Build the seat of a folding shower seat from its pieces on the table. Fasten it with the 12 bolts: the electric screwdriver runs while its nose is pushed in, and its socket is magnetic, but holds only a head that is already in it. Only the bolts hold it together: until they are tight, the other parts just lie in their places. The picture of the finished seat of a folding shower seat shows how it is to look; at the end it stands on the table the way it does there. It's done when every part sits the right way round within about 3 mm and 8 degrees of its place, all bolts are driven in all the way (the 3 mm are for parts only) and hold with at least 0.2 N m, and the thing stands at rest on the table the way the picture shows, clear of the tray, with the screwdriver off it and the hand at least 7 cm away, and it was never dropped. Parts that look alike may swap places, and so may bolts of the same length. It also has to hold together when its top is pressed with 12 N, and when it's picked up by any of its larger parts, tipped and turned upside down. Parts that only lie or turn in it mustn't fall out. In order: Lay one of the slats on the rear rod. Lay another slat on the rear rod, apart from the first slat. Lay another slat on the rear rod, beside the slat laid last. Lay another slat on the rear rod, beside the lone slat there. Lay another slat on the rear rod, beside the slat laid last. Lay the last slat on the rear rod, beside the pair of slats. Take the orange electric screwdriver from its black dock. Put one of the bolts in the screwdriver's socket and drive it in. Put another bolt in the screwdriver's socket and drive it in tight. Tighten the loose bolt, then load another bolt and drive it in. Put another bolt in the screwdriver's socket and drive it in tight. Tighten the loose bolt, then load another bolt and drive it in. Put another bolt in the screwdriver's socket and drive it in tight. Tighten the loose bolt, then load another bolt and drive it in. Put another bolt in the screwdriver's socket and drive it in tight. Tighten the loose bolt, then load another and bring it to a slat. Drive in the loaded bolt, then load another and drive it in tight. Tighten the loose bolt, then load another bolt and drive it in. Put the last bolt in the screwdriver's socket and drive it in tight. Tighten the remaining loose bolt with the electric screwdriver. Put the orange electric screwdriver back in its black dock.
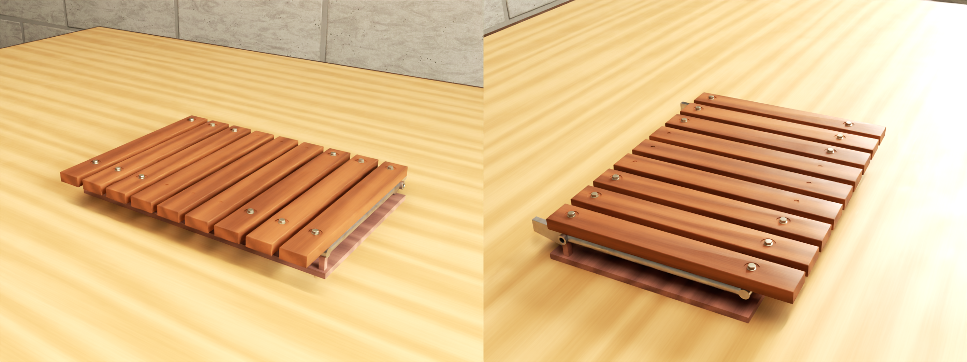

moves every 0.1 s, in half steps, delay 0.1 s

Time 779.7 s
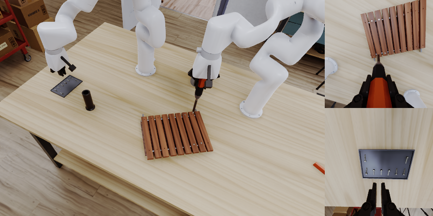C551 R379703469489599512452506412009e468585490 L555658414500600500400500503031e655582447

R498536500 L500498500
hold
hold
R500500500
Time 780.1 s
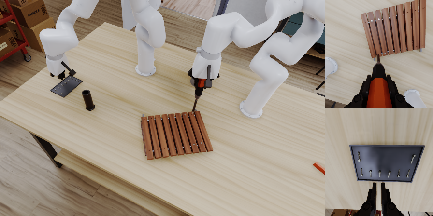C551 R378708469487598513452505412009e466587488 L555658414500600500400500503031e655582447

hold
hold
hold
hold
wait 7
